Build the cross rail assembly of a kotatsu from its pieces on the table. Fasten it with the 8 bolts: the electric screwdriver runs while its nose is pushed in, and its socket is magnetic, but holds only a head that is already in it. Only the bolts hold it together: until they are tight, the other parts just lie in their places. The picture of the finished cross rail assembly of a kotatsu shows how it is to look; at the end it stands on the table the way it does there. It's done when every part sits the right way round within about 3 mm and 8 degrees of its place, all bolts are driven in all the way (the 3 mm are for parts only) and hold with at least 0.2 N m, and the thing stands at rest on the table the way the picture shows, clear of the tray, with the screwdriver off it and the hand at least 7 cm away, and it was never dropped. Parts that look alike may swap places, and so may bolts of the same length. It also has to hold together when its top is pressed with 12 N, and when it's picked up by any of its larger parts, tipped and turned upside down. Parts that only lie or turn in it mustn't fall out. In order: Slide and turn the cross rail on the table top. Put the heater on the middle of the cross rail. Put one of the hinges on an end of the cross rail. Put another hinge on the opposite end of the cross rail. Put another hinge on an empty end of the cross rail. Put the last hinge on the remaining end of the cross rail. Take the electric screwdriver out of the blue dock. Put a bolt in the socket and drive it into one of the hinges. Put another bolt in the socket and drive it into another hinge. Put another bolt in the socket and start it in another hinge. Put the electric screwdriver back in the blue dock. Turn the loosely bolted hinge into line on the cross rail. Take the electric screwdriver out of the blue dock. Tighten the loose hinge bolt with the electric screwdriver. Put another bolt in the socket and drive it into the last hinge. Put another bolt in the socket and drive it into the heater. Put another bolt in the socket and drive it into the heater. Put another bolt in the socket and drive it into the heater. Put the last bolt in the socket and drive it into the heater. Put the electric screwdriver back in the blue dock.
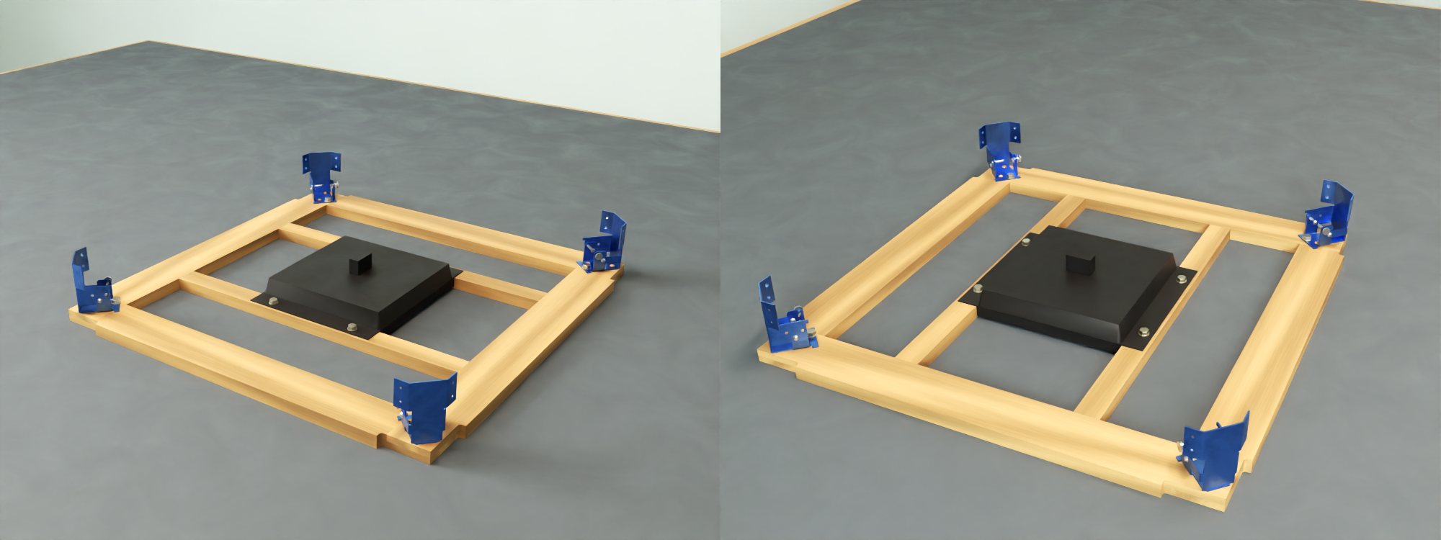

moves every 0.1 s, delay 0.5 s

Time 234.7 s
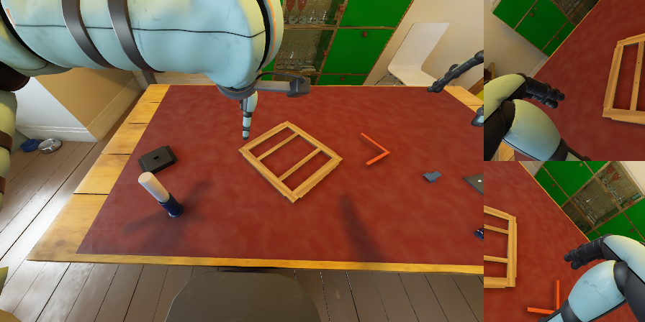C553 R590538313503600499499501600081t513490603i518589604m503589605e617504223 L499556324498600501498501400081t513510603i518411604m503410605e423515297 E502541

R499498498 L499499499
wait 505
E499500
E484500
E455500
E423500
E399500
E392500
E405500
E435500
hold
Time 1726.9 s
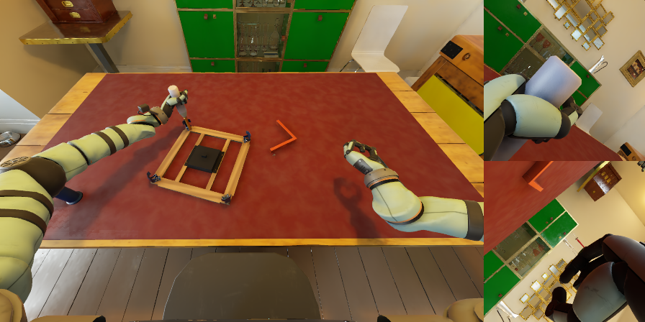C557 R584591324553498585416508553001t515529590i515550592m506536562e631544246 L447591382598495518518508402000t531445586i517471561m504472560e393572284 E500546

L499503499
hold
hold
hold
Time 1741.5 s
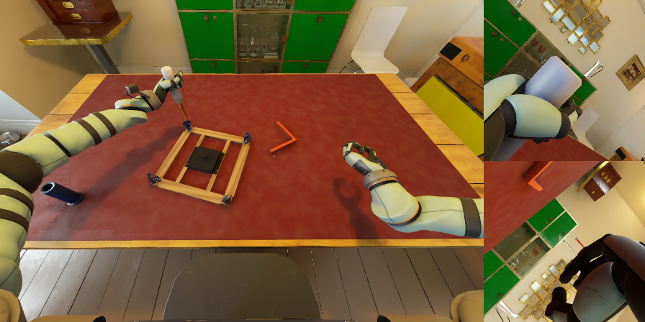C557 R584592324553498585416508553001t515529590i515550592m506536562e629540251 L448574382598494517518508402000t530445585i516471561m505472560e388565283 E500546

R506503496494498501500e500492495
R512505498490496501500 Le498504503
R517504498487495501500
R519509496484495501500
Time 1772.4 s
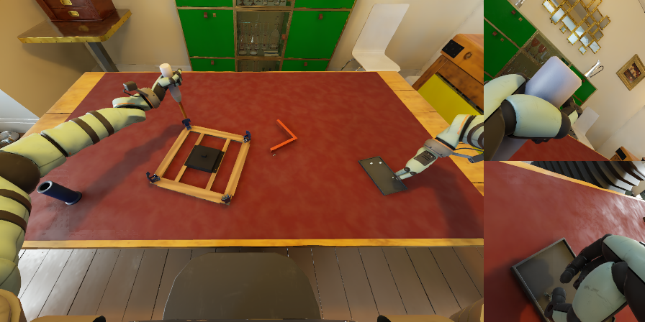C557 R637623320505600507415508448002t515529591i515550592m506537562e614550280 L448573381598494518518507402000t531445586i516471561m504472560e387565281 E500546

hold
Lm501490487
hold
hold
hold
hold
hold
Lm500490487
hold
Lt498494496
hold
hold
hold
hold
hold
hold
hold
hold
hold
hold
hold
Lm499490487
hold
hold
Lm500490487
hold
hold
hold
hold
hold
Li501492483
hold
Lm501490487
hold
hold
hold
hold
hold
Lt498495497m500490487
hold
hold
Li502492484
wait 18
Lt498494496
hold
hold
hold
Lm499490487
R498494498
R498490498500498500500
R497489501500491500500 Lm500490487
R494491504499483500500
R492494505499478500500
R493497506499476500500e488508512
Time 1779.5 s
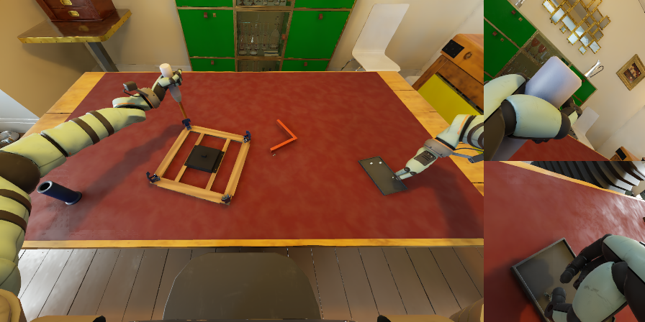C557 R637623320505600507415508448002t515529591i515550592m506537562e614549279 L448573381598494518518507402000t530445585i516471561m504472560e387565281 E500546

R493497506499475500500
R492497506499475499500
R492497506499475499500 Lm501490487
R493497506499475500500e488503510
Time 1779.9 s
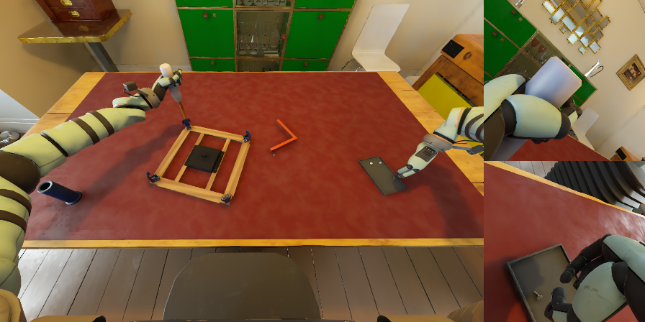C557 R635620323503600507429507430002t515529591i515550592m506537562e611548283 L448573381598494518518507402000t530445585i516471561m504472560e387565281 E500546

R493498506499476500500
R492499506499476500500
R492498506499475500500
R492497506499475500500
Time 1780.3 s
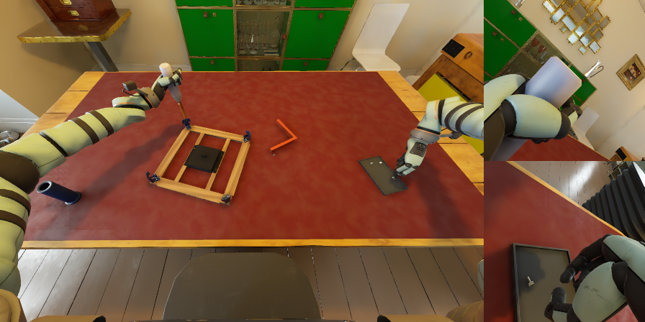C557 R632619326501600506461506408002t515529591i515550592m506537562e607547287 L448573381598494518518507402000t530445585i516471561m504472560e387564281 E500546

R493497506499475500500
R493497506499475500500
R493496506499476500500 Lt499494496
R493496506500476500500e500495500 Lm500490487
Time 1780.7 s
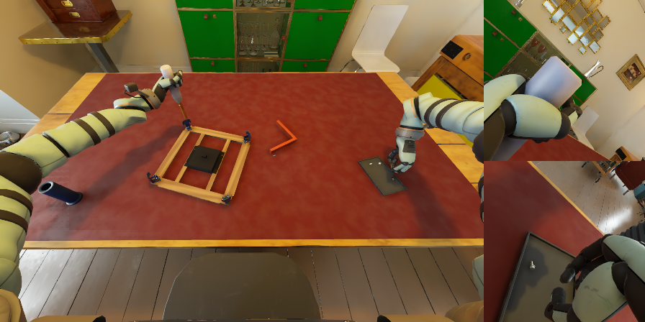C557 R628620331498600504504504400002t515529591i515550592m506537562e604546290 L448574381598494518518507402000t530445585i516471561m505472560e388565282 E500546

R493497506500475500500
R494499506499476500500
R495504505499480500500
R495510503500484500500
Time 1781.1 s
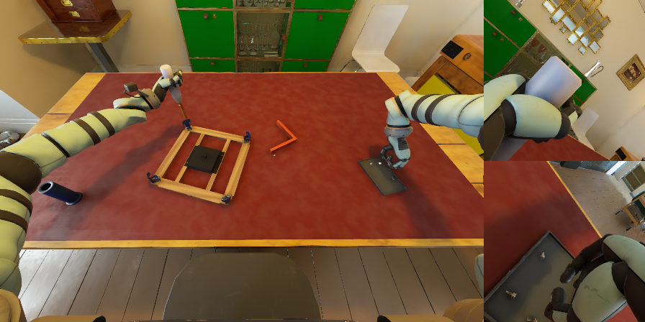C557 R624619334497600501541502409002t515529591i515550592m506537562e602541291 L448574381598494518518507402000t531445585i516471561m505472560e388565281 E500546

R497511501500490500500
R500509500
R500505499
R500501498
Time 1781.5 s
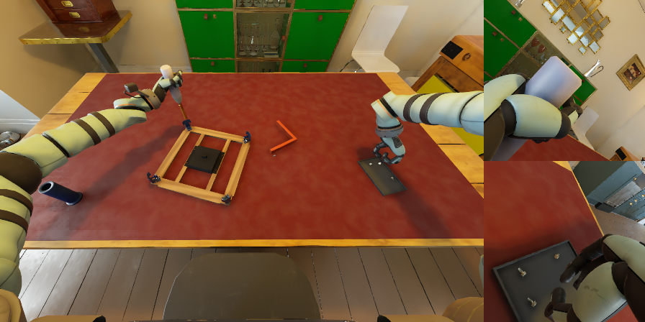C557 R621620337497600499567501426002t515529591i515550592m506537562e602539291 L448574381598494518518507402000t531445585i516471561m505472560e388565282 E500546

hold
Lt498494497
hold
hold
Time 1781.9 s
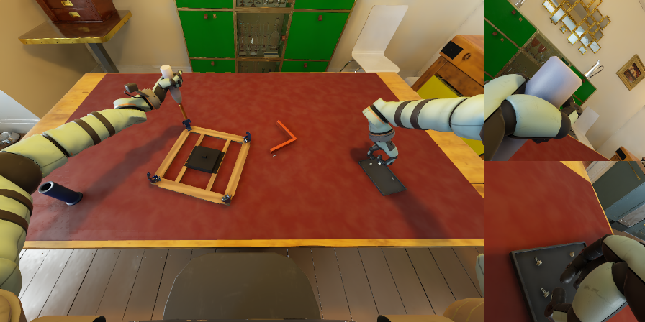C557 R620625337497600499573501432002t515529591i515550592m506537562e602541291 L448574381598494518518507402000t531445585i516471561m505472560e388565282 E500546

hold
Lt497493496
hold
Lm499490487
hold
hold
hold
Lm500490487
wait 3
Lm501490487
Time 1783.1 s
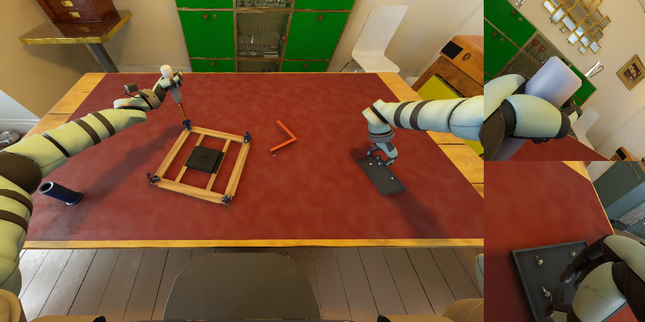C557 R620625337497600499573501432002t515529591i515550592m506537562e602542291 L448574381598494518518507402000t530445584i516471561m505472560e388565282 E500546

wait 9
Lm500490487
hold
hold
hold
hold
hold
hold
hold
hold
Li502492483
hold
hold
Lt498494495
hold
hold
hold
hold
Lt498495497m499490487
hold
Lt498495498
hold
Lm500490487
hold
hold
hold
Lm501490487
hold
hold
hold
hold
Lt498494496
Li502492484
hold
hold
hold
hold
hold
Lm500490487
hold
hold
hold
Lt498494496
hold
hold
hold
hold
hold
Lm499490487
hold
hold
hold
Lt498493496
Lm500490487
hold
Lm501490487
hold
hold
hold
R500501499
R500505499500501500500
R500508499500502500500
R501509499
R501508498500501500500 Lt498494496
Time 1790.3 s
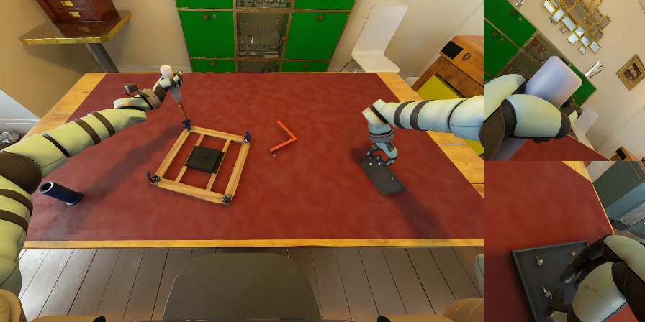C557 R620625337497600499573501432002t515529591i515550592m506537562e602542291 L448574381598494518518507402000t531445585i516471561m505472560e388565282 E500546

R500505498
R499503498
R499502499
R499501499
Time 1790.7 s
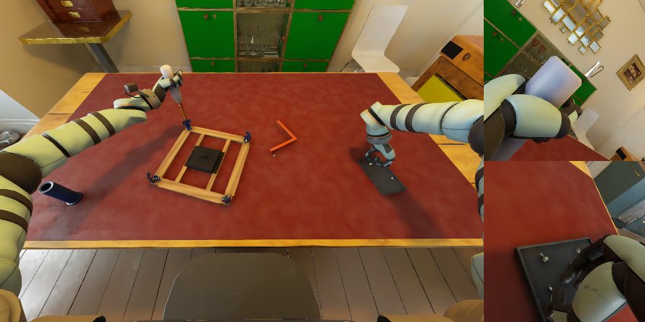C557 R621629337497600498572501431002t515529591i515550592m506537562e601545292 L448574381598494518518507402000t531445585i516471561m505472560e388565282 E500546

Li501492484
hold
hold
Lm500490487
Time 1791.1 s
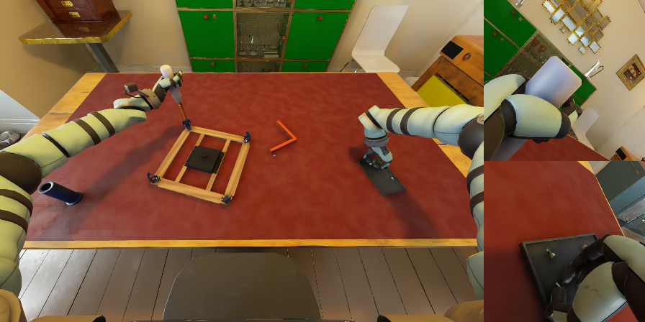C557 R621631337497600498571501430002t515529590i515550591m506537562e600547293 L448574381598494518518507402000t531445585i516471561m505472560e388565282 E500546

Ri500500501
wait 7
Lm499490486
Rt499499501 Li502492484
Ri499500502
Lm500490487
hold
Rt500499500
R500501499i499501501
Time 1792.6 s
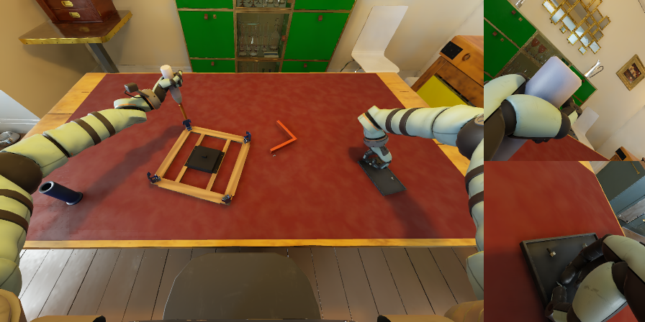C557 R621631337497600499571501430001t515529590i515550591m506537562e600548293 L448574381598494518518507402000t531445585i516471561m504472560e388565282 E500546

Lt497494497
hold
Rt501500500 Lm501490487
Ri500502501
hold
Rt501501500
Lt498494496
Ri499501502
hold
hold
Rt500499500
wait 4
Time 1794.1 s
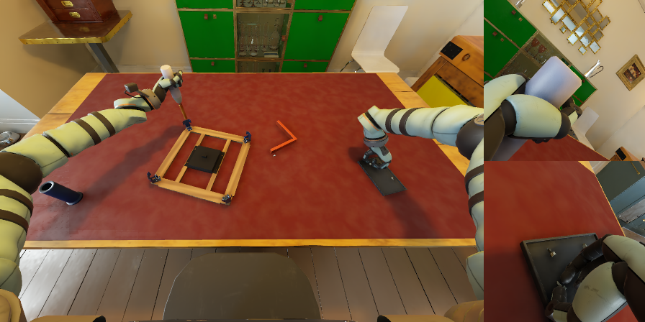C557 R621631338497600499571501430002t514529591i515550592m506537562e600548293 L448574381598494518518507402000t530445585i516471561m505472560e388565282 E500546

Ri499502502
Lm500490488
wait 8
Rt499500501
hold
Ri499503502 Lm499490487
Lt499494497
hold
Rt500499500
R500500498t501500500i500500501 Lt498494496m500490487
Rt501503498i501498499
Rt501505498i501495498m500500497
Rt501506497 Lm501490487
hold
Ri500497499m500500497
Rt500501500i500499500
Rt500502500i500498500m500500497
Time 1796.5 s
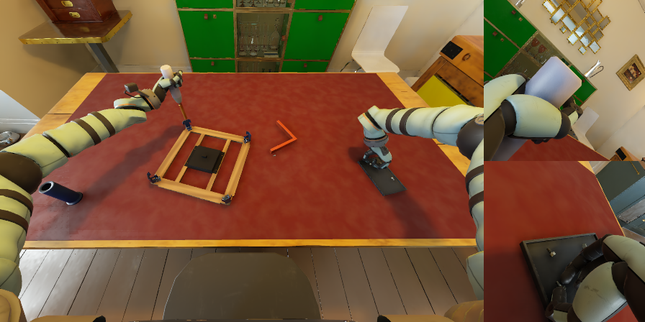C557 R621631337497600499572501430000t515530590i516549591m506537562e600547293 L448574381598494518518507402000t531445586i516471561m504472560e388565282 E500546

Rt500503499i500497499m500500497
hold
Rt500504499m500500498
Rm500500498
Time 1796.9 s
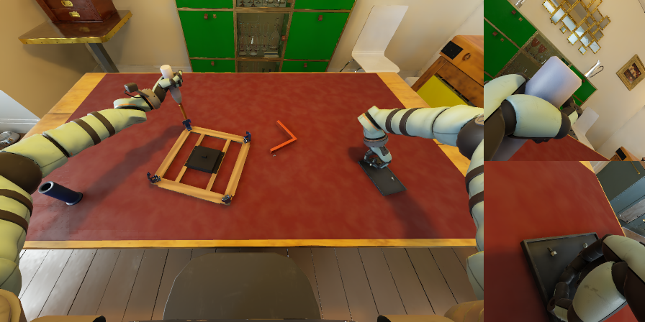C557 R621632337497600499572501430000t515534589i516546590m506537558e600547293 L448574381598494518518507402000t531445586i516471561m505472560e388565282 E500546

Lm500490487
R500496499i501496498m500501498 L504498496500501501500
R500492499 L508497492501502500500
R500486498t500504498 L516495484501505500500
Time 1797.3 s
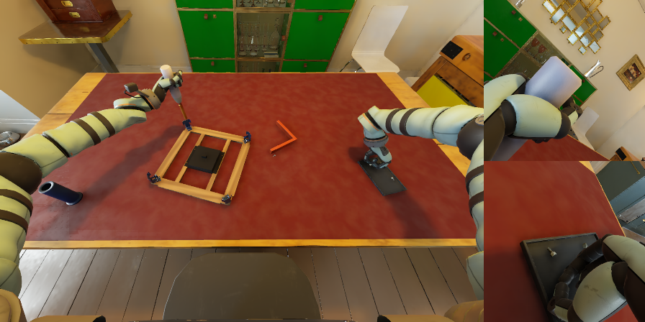C557 R621632337497600499571501430000t515534589i516545590m506537555e600547293 L448574381598494518518507402000t531445586i516471561m505472560e388565282 E500546

R500480497 L524494476501508500500
R492476497500503503500 L530495471502511499500
R480477496499506508500 L534496467503512499500
R468484495498509513500 L535496465502513499500
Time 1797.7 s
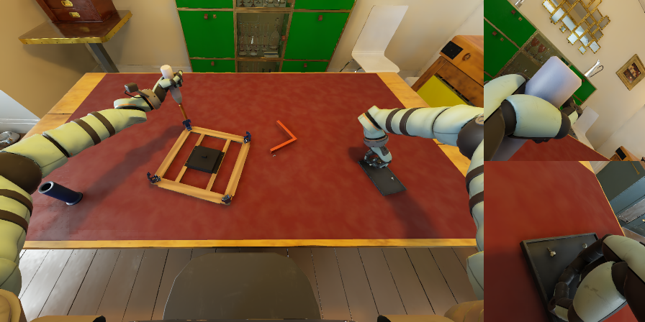C557 R621631337497600499571501430000t515534590i516545591m506538553e600546293 L449574380598494517517508402000t531445586i516471561m505472560e388565281 E500546

R458492495498512518500 L535496464502513499500
R454497494497514520500 L536496463503513499500t497494497
R453498492497514521500t501504498 L536496463503514499500
R453498492498514521500 L536496464502514499500
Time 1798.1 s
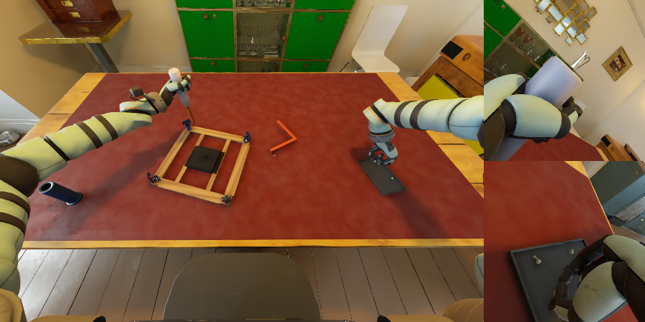C557 R618622337494600499569504428000t515534590i516545591m506538552e602539291 L461572370600492504504510401000t531445586i516471561m505472560e387566280 E500546

R452497492498515521500 L537495464502513499500
R451498492497515521500 L536495464503513499500
R452498493497514521500 L536496466503513499500
R451499493498514521500 L536496466503513499500t498494496
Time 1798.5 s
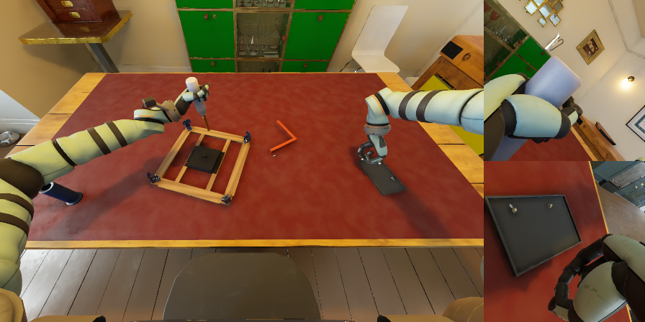C557 R600619335468595499552517416000t515534590i516545591m506538552e604539290 L477571354598490485486513402000t531445586i516471561m505472560e388568281 E500546

R450499492498514521500 L536496465502513499500
R451500492498515521500 L536496465502513499500
R451501492498515521500 L537494465503513499500
R451501492498514521500 L537495466503513499500m499490487
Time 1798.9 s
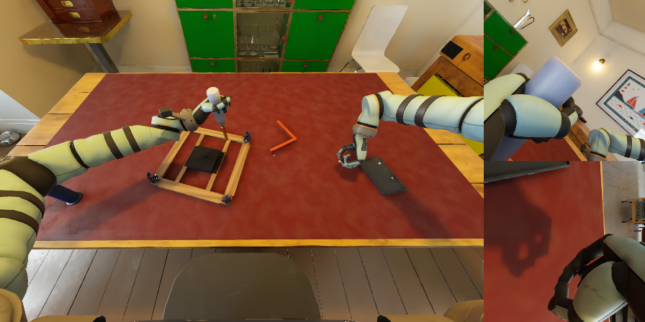C557 R579619332441581505526525407000t515535590i516545591m506538552e607543288 L494570339593489466468517407000t530445586i516471561m505472560e393570285 E500546

R451500492498514521500e502524495 L536495467503513499500
R454498493498514520500 L529500473502510500500
R459497493498512517500 L519507482502506500500m500490487
R472494494499509511500 L510510491501503500500
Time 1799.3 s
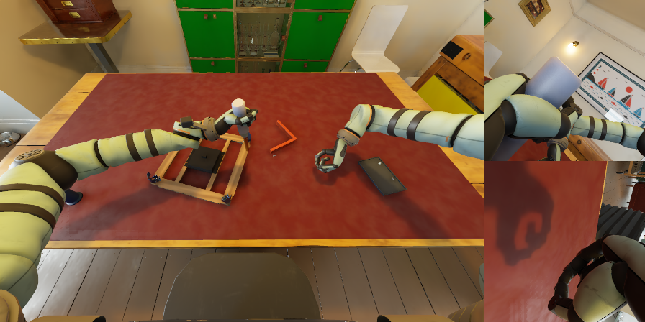C557 R558619329422560517498525403000t515535589i516545591m506538552e610551284 L510569324584488448451521415000t530445586i516471561m505472560e402572290 E500546

R486491496500505505500t500502499i500498499m500500501 L504510496
R494492498m500499502 L501506499
R498497498500500501500 L500501499501500500500
Rm500499502
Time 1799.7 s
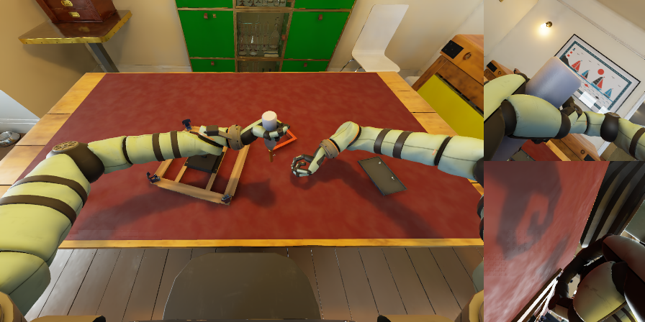C557 R538619326413537532472517405000t515535589i516545591m506538552e610560282 L525569311574488434438524426000t530445586i516471561m504472560e412573295 E500546

hold
hold
Lm501490487
Rm500500501
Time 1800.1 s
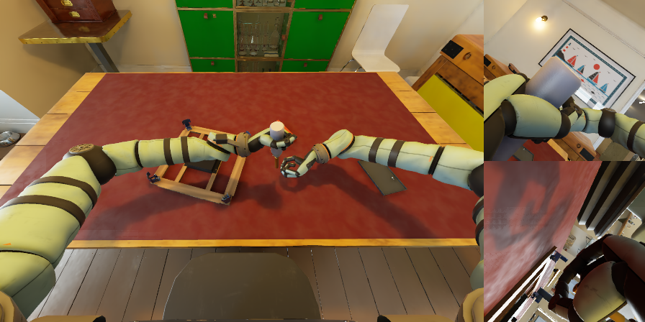C557 R533617325412531537466514407000t515535589i516545591m506537554e611561281 L527573310573488433436524427000t530445586i516471561m504472560e414575295 E500546

hold
hold
hold
hold
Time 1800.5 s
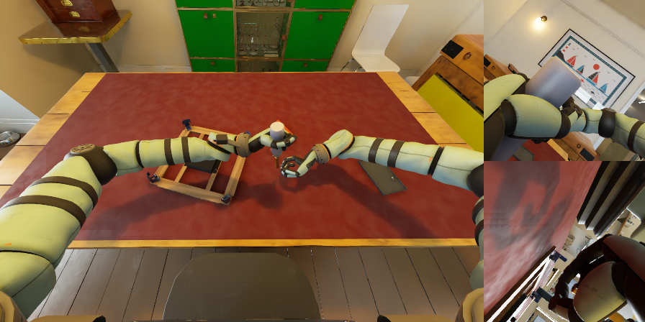C557 R533617325412531537466514407000t515535589i516545591m506537555e611561281 L527573310573488433436525427000t530445586i516471561m504472560e414575295 E500546

Ri500497499
hold
Lm500490487
hold
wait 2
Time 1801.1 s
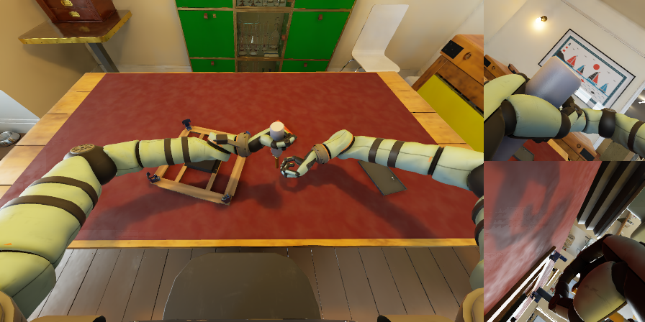C557 R533617325412531537466514407000t515535589i516545591m506537556e611561281 L527573310573488433436525427000t530445586i516471561m505472560e414575295 E500546

hold
hold
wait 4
Lm499490487
hold
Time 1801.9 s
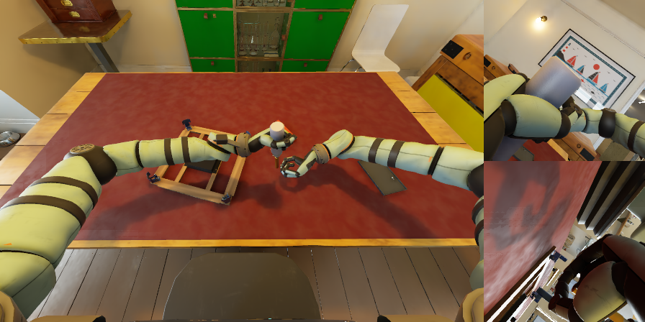C557 R533617325412531537466514407000t515535589i516544591m506537556e611561281 L527573310573488433436525427000t530445586i516471561m504472560e414575295 E500546

hold
hold
hold
Lm500490487
hold
hold
Lm501490487
Ri501497498
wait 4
L499498499500498500500
L500498500499493500500
L500498501499490499500
L500498501499489499500
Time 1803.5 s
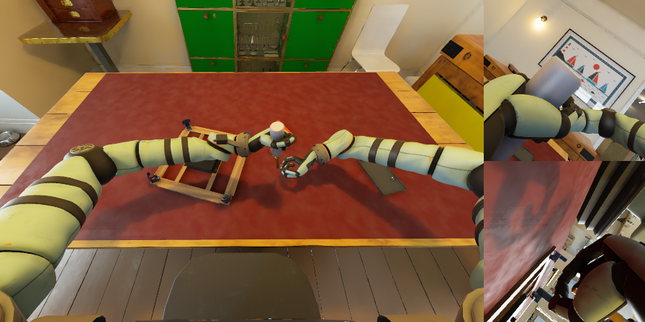C557 R533617325412531537466514407000t515535589i516544591m506537556e611561281 L527573310573488433436525427000t530445586i516471561m505472560e414575295 E500546

L500498500499491499500
L500498499t499495496
L500498499500499500500m500490487
hold
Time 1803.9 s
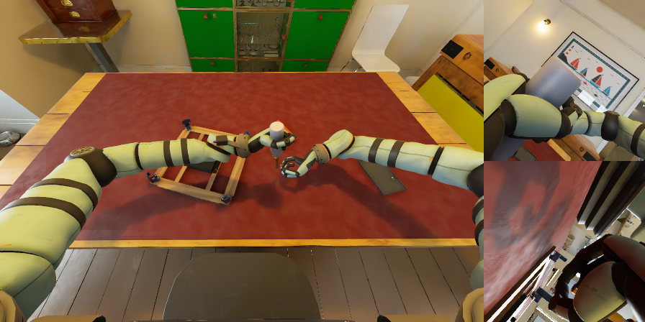C557 R533617325412531537466514407000t515535589i516544591m506537556e611561281 L527573311577487438442524422000t530445586i516471561m505472560e413580292 E500546

hold
hold
hold
Lm499490488
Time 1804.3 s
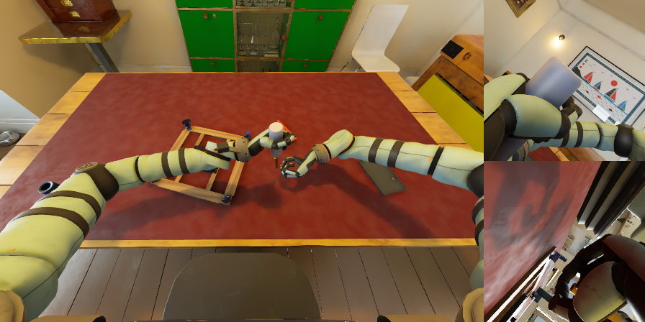C557 R533617325412531537466514407000t515535589i516544591m506537556e611561281 L528573312583485446450523417000t531445585i516471561m505472560e412585289 E500546

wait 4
Lt498496498
hold
Rt501502499
Lm500490487
hold
Lt497495498
Lm501490487
hold
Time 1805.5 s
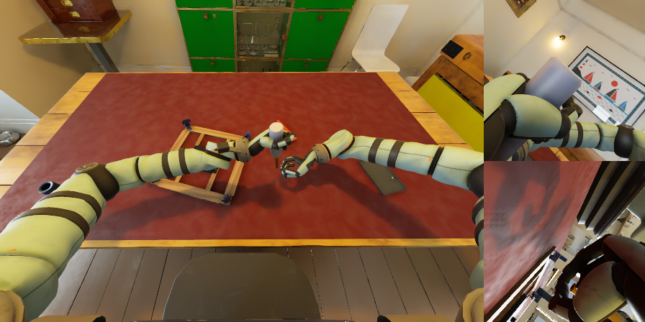C557 R533617325412531537466514407000t515535589i516544591m506537556e611561281 L528573312583485446450523416000t531445585i516471561m504472560e413585289 E500546

hold
hold
hold
hold
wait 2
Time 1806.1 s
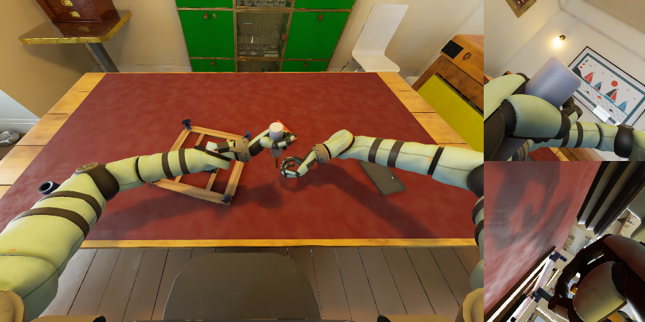C557 R533617325412531537466514407000t515535589i516544591m506537556e611561281 L528573312583485446450523416000t530445586i516471561m504472560e412585289 E500546

hold
hold
Lt498494496
Lm500490488
hold
hold
Lm499490487
hold
hold
hold
hold
hold
hold
Lm500490487
hold
hold
Lm501490487
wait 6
Lt499494496
hold
hold
hold
hold
Lm499490488
hold
hold
Lt498494497
hold
hold
R495499497
R491499494 Lm500490487
R489499492
R489498492 Lt497494496
R493496495
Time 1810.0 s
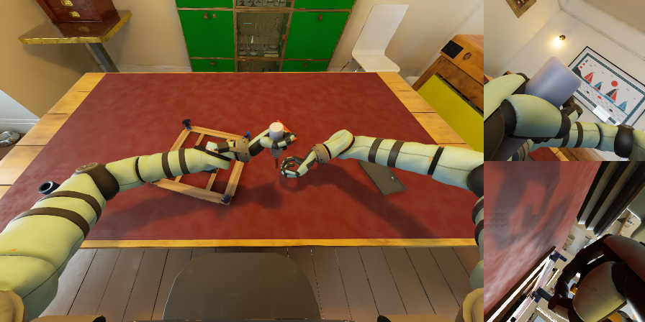C557 R533617325412531537466514407000t515535589i516544591m506537556e611561281 L528573312583485446450523416000t531445586i516471561m504472560e412585289 E500546

R496494497
R498495498 Lm501490487
hold
hold
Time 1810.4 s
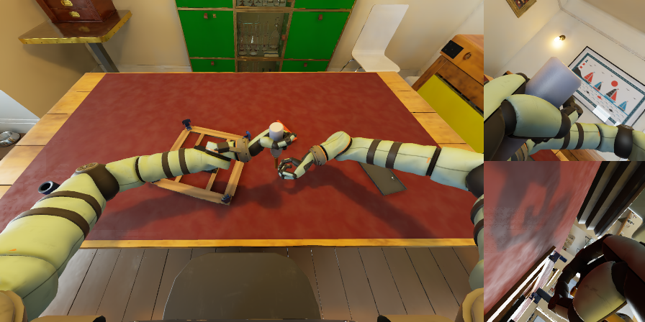C557 R529617323412531537466514407000t515535589i516544591m506537556e611562281 L528573312583485446450523416000t531445586i516471561m504472560e413585289 E500546

R500498499
hold
hold
R499496499
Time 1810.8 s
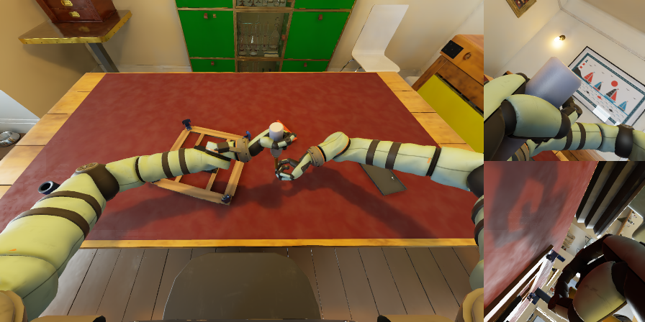C557 R528616322412531537466514407000t515535589i516544591m506537556e611561281 L528573312583485446450523416000t530445585i516471561m505472560e413585289 E500546

R499495499
hold
Lm500490487
R499500498
R500501498
R500502499 Lm499490487
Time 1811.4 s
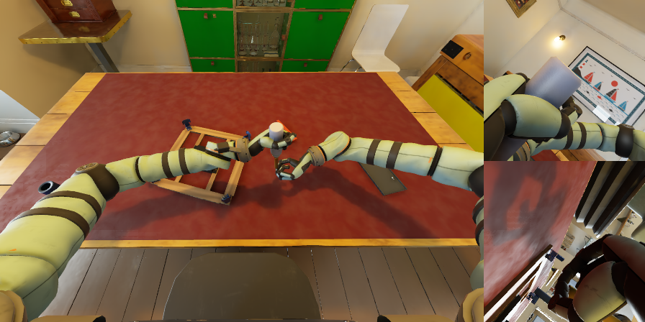C557 R528615322412531537466514407000t515535589i516544591m506537556e612561281 L528573312583485446450523416000t530445585i516471561m505472560e413585289 E500546

R500502500
Rt500503499i500498499
Ri500497499 Lt498495497
R499499499t500504498i500497498m500501499
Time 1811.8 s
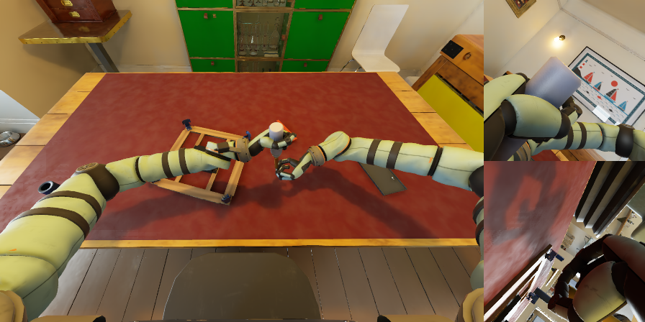C557 R528616322412531537466514407000t515535590i516544591m506537556e612561280 L528573312583485446450523417000t530445585i516471561m505472560e413585289 E500546

R499498499i500496498m500501498
Rt500505498i501496498
Rm500500498 Lm500490488
hold
hold
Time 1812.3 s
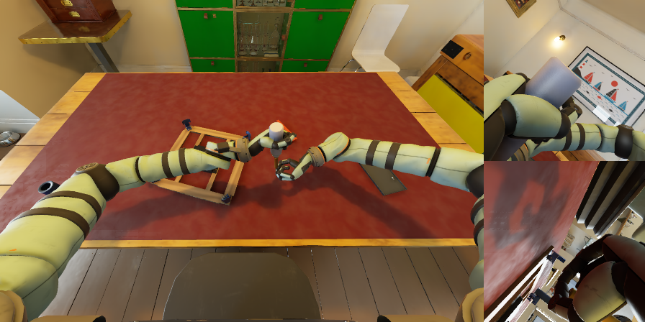C557 R528617322412531537466514407000t515535590i516544591m506537556e611562281 L528573312583485446450523416000t530445585i516471561m504472560e413585289 E500546

Ri500495497 Lm501490487
R502500500
R505503502
R511503505i501495497
